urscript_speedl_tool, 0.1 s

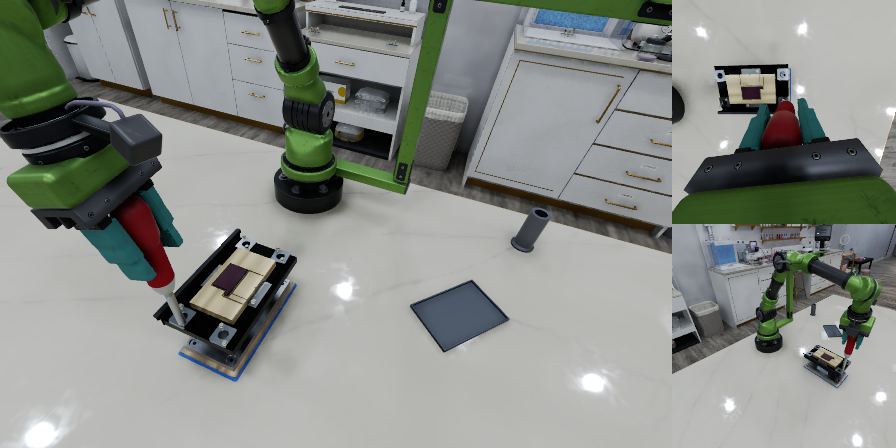R -178 264 238, 24 97 -4, -22 1 -98, 38. Camera 500, 4 67 74, 100 -6 0

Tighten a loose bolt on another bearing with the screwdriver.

speedl(in_tool([-0.002, -0.005, 0.004, 0.00, 0.00, 0.00]), a=5)
rq_move(254)
